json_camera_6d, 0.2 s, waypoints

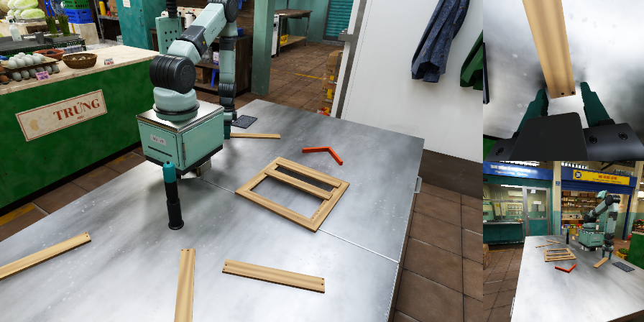R -70 -134 1411, -2 85 53, -2 53 -85, 54. Camera 649, 2 -85 -53
{"arm": {"position": [-0.070, -0.134, 1.411], "rotation": [1.000, 0.031, -0.006, -0.021, 0.530, -0.848], "gripper": 0.054}}

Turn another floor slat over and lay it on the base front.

{"arm": {"position": [-0.070, -0.134, 1.411], "rotation": [1.000, 0.030, -0.005, -0.020, 0.530, -0.848], "gripper": 0.044}}
